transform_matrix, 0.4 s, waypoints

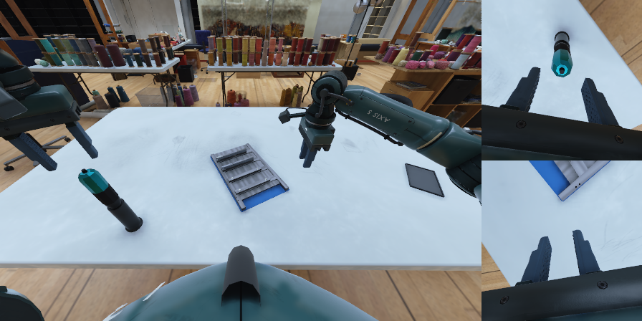R 481 -197 156, -1 -1 -100, 100 0 -1, 30. L 350 331 278, 1 0 -100, -54 84 0, 55. Base. Head 0 42. Camera 113 0 483, 74 0 -67, 0 -100 0
right matrix: -0.003 1.000 -0.014 0.481 1.000 0.003 -0.013 -0.197 -0.013 -0.014 -1.000 0.156; gripper: 0.030
left matrix: -0.843 -0.538 0.005 0.350 -0.538 0.843 -0.001 0.331 -0.004 -0.004 -1.000 0.278; gripper: 0.055
base: 0.000 0.000 0.000
head: 0.001 0.732

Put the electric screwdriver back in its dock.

done
